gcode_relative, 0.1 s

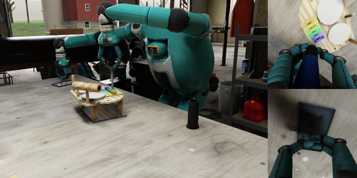R 516 -515 34, 0 0 -100, -40 92 -1, 0, tips 0 -5 128, 12 4 129, -12 4 130. L 533 111 205, -5 2 -100, 69 -72 -5, 17, tips 0 18 145, 12 -18 146, -12 -16 147. Base. Camera 1105 1008 383, -59 -76 -26, -79 62 -3

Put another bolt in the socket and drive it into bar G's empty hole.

T1 G91 G1 X-6.4 Y-1.8 Z-5.6 A0.0 B0.0 C-1.2 S0.0
T1 M100 (thumb) 0.0 -3.0 1.3
T1 M100 (index) 0.0 2.7 0.5
T1 M100 (middle) 0.0 2.7 1.6
T2 G91 G1 X0.0 Y0.0 Z0.0 A0.0 B0.0 C0.0 S2.0
